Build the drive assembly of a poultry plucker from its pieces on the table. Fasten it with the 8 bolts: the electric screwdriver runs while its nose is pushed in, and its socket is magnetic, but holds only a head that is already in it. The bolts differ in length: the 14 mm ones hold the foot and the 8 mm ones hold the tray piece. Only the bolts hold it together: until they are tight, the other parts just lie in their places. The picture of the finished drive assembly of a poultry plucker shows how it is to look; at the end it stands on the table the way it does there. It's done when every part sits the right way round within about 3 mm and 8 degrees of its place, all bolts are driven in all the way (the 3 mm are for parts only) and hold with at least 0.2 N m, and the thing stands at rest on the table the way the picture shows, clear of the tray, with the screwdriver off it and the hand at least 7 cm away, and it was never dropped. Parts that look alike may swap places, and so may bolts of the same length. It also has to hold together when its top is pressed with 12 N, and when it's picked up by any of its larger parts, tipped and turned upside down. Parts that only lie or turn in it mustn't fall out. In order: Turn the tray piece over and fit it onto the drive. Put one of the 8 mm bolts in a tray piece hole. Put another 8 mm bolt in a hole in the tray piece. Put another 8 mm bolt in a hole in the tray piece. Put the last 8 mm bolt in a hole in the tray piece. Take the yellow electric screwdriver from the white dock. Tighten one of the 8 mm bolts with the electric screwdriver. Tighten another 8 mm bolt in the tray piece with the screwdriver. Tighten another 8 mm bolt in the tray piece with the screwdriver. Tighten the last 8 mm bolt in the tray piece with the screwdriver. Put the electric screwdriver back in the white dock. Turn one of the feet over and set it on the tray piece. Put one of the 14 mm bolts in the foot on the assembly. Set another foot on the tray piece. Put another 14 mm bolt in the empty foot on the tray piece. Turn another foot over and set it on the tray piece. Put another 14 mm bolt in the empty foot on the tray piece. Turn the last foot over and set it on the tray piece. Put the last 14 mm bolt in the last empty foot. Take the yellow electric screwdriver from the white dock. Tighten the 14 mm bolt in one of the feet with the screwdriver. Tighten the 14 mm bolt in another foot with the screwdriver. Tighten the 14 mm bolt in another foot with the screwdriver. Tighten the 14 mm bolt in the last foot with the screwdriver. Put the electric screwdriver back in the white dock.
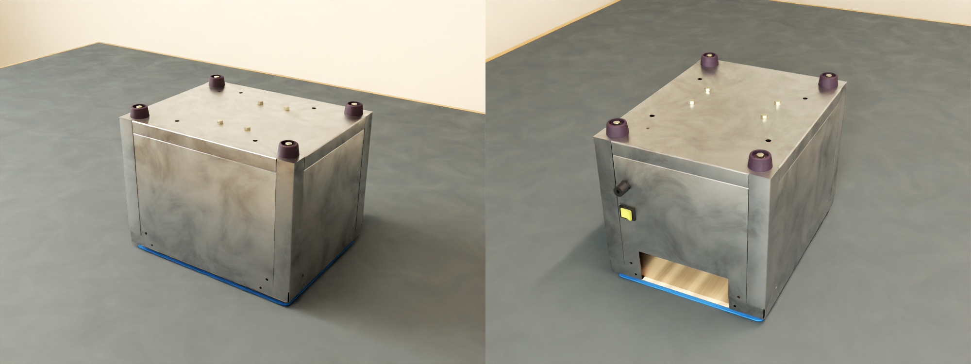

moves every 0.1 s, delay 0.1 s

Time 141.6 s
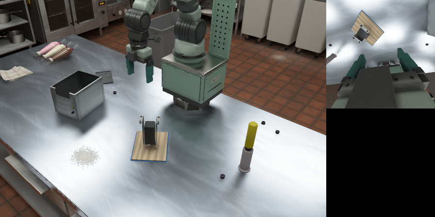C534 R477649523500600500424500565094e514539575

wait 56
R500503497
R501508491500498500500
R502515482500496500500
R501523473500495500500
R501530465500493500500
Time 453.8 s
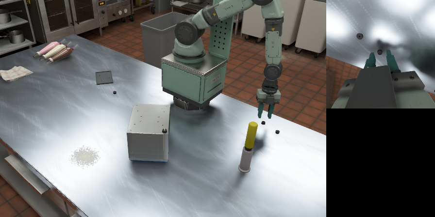C534 R618711542499599490400500506034e599575565

R501501500500500500495
hold
R500500500500500500500
hold
hold
hold
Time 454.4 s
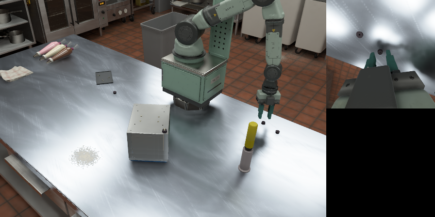C534 R619712542499599490400500505032e600576565

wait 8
R500502500501500500500
R501506500504500500500
R502510500506500500500
R502513501506500500500
R502513502505500499500
R501511502504500499500
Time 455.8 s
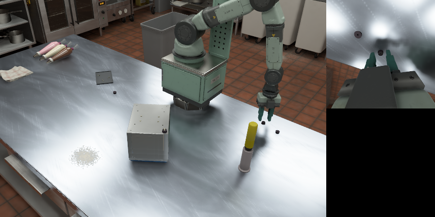C534 R619716542499600497400499505032e599580556

R501509501
R501508500
R500506500
R499503500
hold
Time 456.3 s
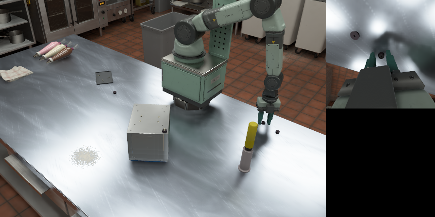C534 R620721543500600500400500505032e599584554

R500501500
R500501500500500500468
R500500500
hold
hold
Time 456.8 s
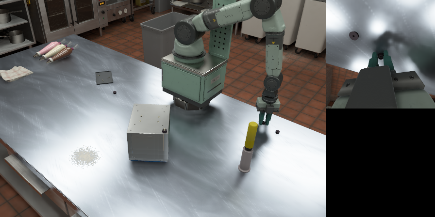C534 R619721543500600500400500505018e599584554

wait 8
R500495499
R499487499
R492478495500503500500
R482471490500506500500e477474495
R471472483500510500500
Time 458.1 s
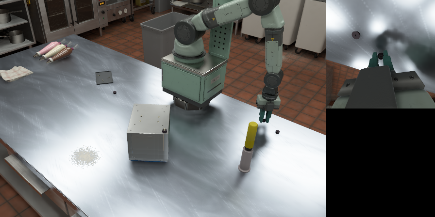C534 R617714541500600500400500508018e594576553

R463477476500513500500
R460481473500514501500
R459481473500514501500
R460481474500514500500
R458480474500514500500
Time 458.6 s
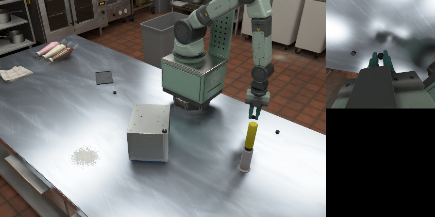C534 R600703530500600500404500528018e580567547

R457480476501514500500
R456480477500515500500
R455481480500515501500
R453481482500515501500
R451481486500516500500
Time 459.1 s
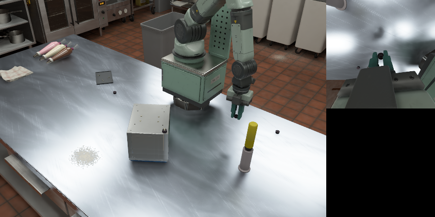C534 R574691516500600500417500556018e556557544

R451481491500516500500
R450481495500517500500
R450482499500517500500
R449481503500517501500
R452481508501516501500
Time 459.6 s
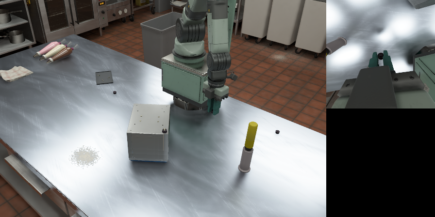C534 R550682512501600500436501576018e542550548

R452483512500516500500
R450485515500516500500
R449487515500516500500
R451489514501516500500
R452494513501516501500
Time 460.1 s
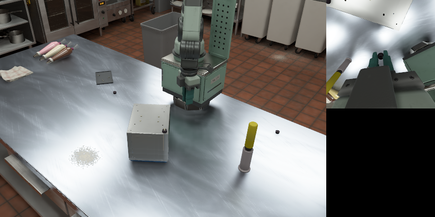C534 R520673518501600500464501593018e527543559

R453501513500515501500
R466513510500511500500
R485524505
R498524501500501501500
R501515500
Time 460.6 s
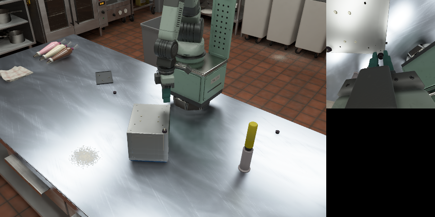C534 R504679523500600500482500598018e519547554

R501508500
R500504500
R500503499
R501504499
hold
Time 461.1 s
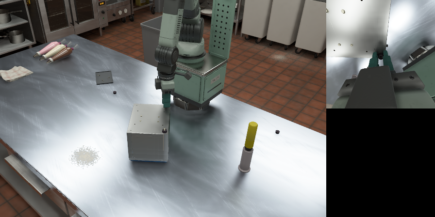C534 R504682523500600500482500598018e518549551

R500501500
R499500500
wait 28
R500500500500500500514
R500500500500500500507
hold
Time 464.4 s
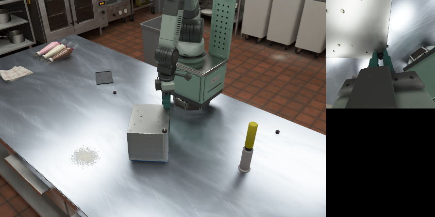C534 R504683523500600500482500598018e518549551

hold
R500498500
R500490501
R497482502500499500500
R488474503500495500500
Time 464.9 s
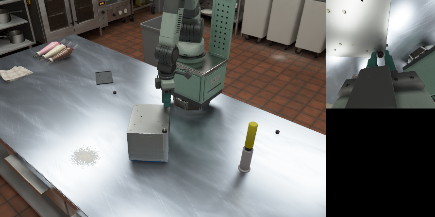C534 R503679523500600500482500598025e519546555

R477472505500491501503
R462482510500486502500
R453497515500483502500
R449507516499482502495
R452510515499482503494
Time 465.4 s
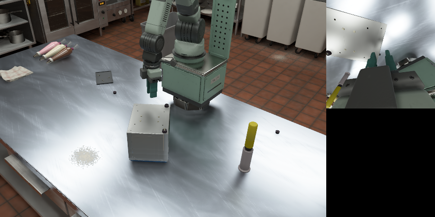C534 R483673529497600498457500590028e511544563

R451511515499481503500
R451511515498481502500
R451512518498481502500
R454512520498481503500e461511519
R456513523498481503500
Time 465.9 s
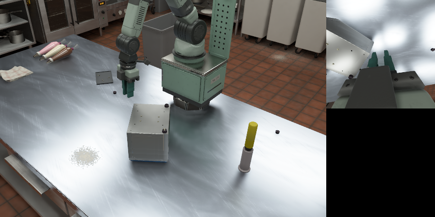C534 R460678536495600494431500573022e495548566

R458513526498481502497
R461514529498481502500
R463515534498480502500
R468515536497481501500
R471514538497481501500
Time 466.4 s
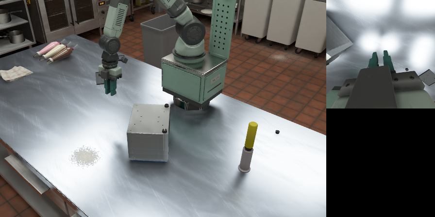C534 R437686554495599488409500540019e472557586

R473513541497482501500
R476513543498482501500
R480514545498483501503
R483516547498483500497
R487516548497483500500
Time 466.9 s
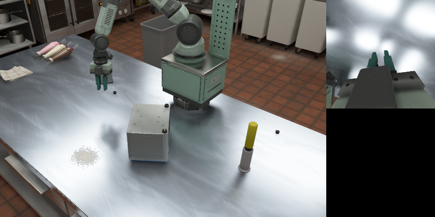C534 R425693575498598483401500511022e463565607

R489515546497484500497
R491514548498485500500
R492514550498485500500
R491513551498485500500
R491513554498485500500
